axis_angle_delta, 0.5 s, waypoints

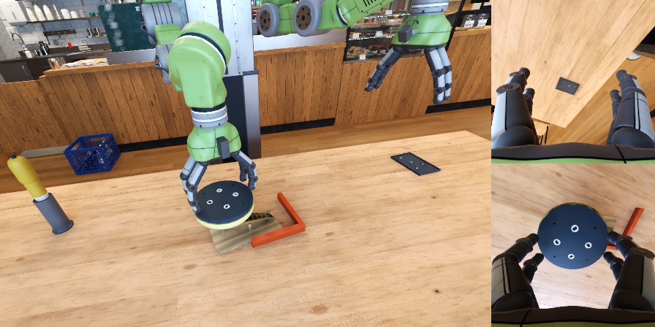R 591 -69 141, 0 0 -100, -36 93 0, 104, tips 18 -60 146, 18 60 147, -18 60 147, -18 -60 147. L 481 382 270, -1 1 -100, -88 -47 0, 126, tips 18 74 147, 18 -74 147, -18 -74 147, -18 74 147. Base. Camera 971 -53 437, -84 8 -53, 14 99 -7

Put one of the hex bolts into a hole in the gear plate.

right position: 0.0 -0.1 2.3; rotation: -0.02 -0.07 1.00 0.8; gripper: 10.3; thumb: 0.0 -0.1 0.0; index: 0.0 0.0 0.0; middle: 0.0 0.1 0.0; ring: 0.0 0.0 0.0
left position: -1.3 4.6 -5.9; rotation: -0.08 -0.15 0.99 19.3; thumb: 0.0 -0.2 0.0; index: 0.0 0.2 0.0; middle: 0.0 0.1 0.0; ring: 0.0 -0.1 0.0
base: 0.0 0.0 0.0
